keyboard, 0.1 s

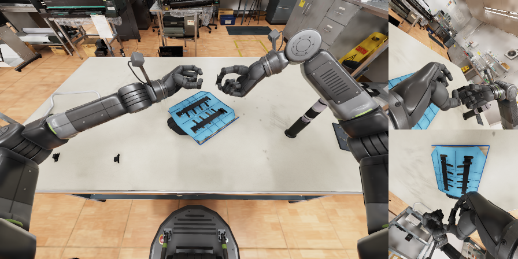R 75 255 384, -100 4 0, 4 99 13, 5, tips 18 33 106, 18 63 108, 7 44 66, -10 41 59, -21 41 53. L 31 245 387, 100 8 -1, -1 0 -100, 15, tips 17 -26 107, 17 -68 108, 7 -43 74, -10 -41 66, -21 -39 60. Base. Camera 1251, 0 81 59, 100 0 0

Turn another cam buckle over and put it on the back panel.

R> a1 f5 w9 i4 q4 l2 x3 L> a11 r6 w3 j3
